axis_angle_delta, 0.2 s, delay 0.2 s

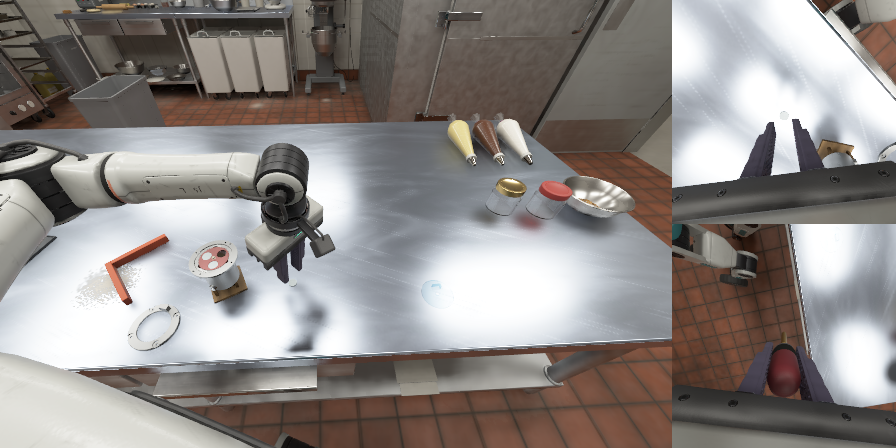R 384 -368 263, 0 1 -100, 100 2 0, 36. L 408 210 55, 8 14 -99, -93 36 -3, 27. Base. Head 18 45. Camera 147 25 495, 67 22 -71, 31 -95 0

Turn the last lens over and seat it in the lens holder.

right position: 0.0 0.0 0.1; gripper: 2.6
left position: 0.0 -0.1 -1.0; rotation: -0.59 0.24 0.77 14.3
base: 0.0 0.0 0.0
